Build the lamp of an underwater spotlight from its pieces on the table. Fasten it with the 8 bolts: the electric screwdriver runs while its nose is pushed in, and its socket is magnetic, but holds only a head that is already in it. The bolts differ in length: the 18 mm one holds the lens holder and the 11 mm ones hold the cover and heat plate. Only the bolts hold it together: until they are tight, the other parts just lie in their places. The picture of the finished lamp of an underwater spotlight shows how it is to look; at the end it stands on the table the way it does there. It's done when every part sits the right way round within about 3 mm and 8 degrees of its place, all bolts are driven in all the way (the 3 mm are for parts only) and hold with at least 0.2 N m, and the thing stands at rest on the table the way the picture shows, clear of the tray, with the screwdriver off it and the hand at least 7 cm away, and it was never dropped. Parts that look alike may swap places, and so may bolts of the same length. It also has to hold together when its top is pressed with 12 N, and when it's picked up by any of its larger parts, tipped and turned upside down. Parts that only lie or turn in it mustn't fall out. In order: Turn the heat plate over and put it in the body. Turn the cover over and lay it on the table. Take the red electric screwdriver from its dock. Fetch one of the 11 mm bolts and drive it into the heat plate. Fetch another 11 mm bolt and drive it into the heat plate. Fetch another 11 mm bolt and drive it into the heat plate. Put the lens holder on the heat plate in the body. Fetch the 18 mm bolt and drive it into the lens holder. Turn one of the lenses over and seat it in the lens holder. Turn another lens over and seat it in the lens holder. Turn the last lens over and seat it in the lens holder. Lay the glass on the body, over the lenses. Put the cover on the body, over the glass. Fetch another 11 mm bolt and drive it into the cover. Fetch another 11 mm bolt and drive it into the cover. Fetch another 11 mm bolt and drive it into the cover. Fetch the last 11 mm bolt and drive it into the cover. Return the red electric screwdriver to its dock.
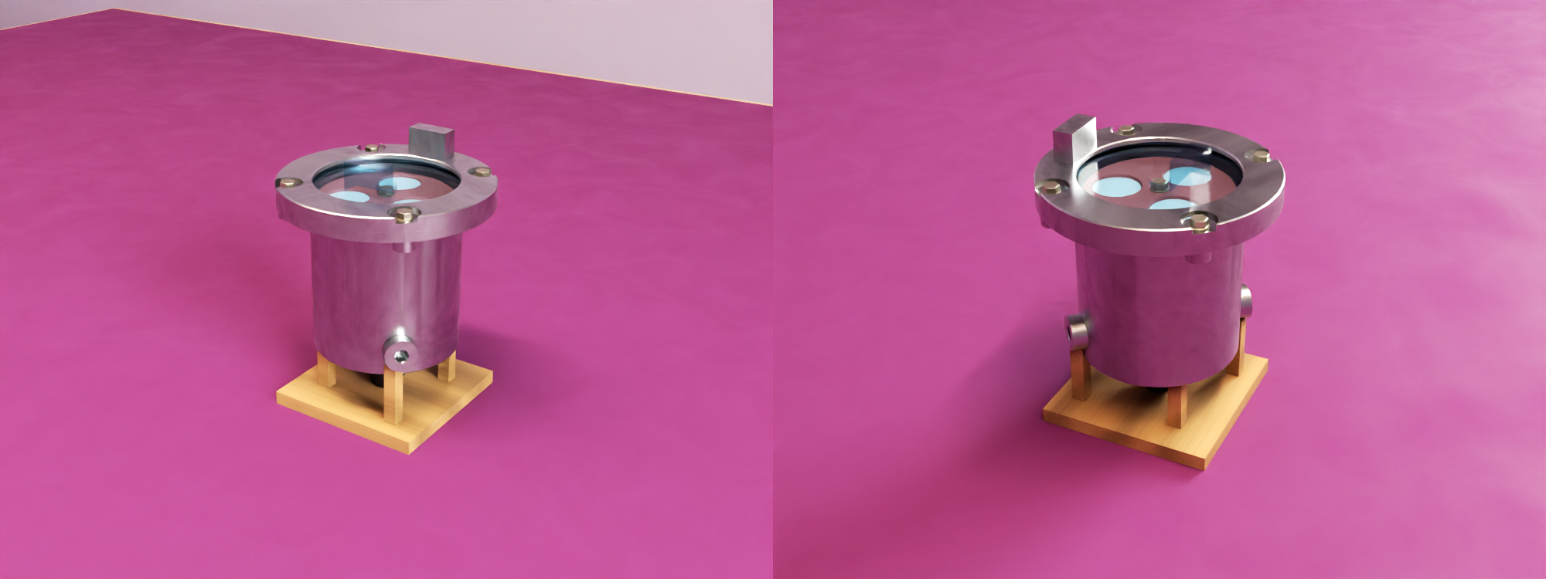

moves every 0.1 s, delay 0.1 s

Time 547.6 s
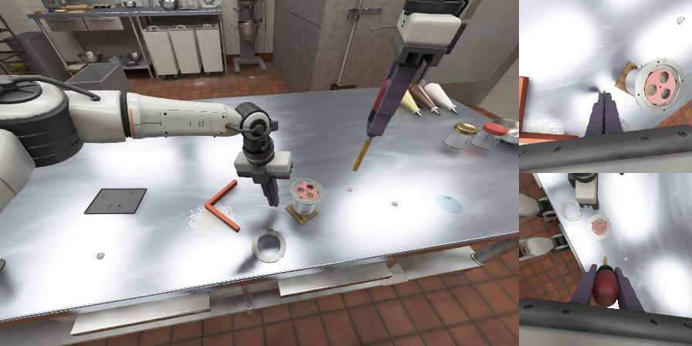C544 R552551337500600502539499592036e601500282 L508616340529596499591472469002e430530306 E500545

R451498499 L503491500508519478500
R452502500 L502491500510518478500
R452505501 L501491500512518478500
R452508501 L500491499513517478500
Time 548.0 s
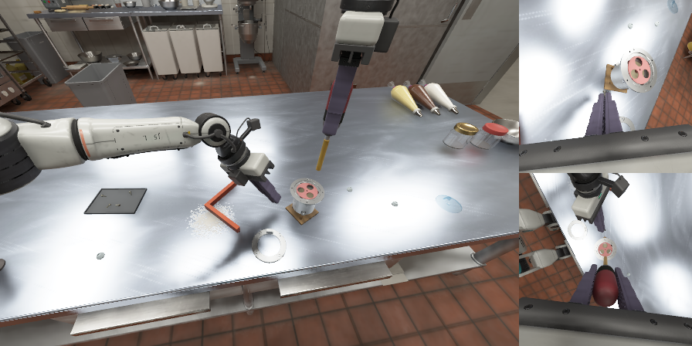C544 R530552337500600501539499592036e587496288 L510611340559581498564452440002e411539302 E500545

R455511500 L499491499515516478500
R459515500 L498491499516515478500
R469513501 L497492499517514479500
R480508501e484501503 L495493499519512479500
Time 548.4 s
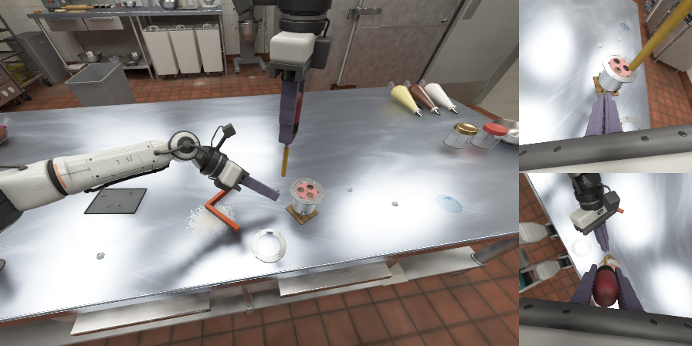C544 R511557337500600501539499592036e572498294 L509607340582558497531453418002e398554294 E500545

R490503501 L493494499520511479500
R497500500 L490496500521509479500
L488498500522508481500
L487501499522506482500
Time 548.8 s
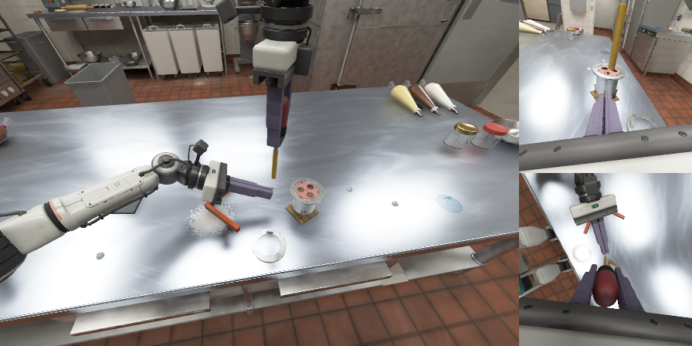C544 R507559338499600502539499592036e568498295 L505605340595531497505475403002e394571283 E500545

L494502498517504486500
L504502498512502490500
L510501499507502495500
L511502499
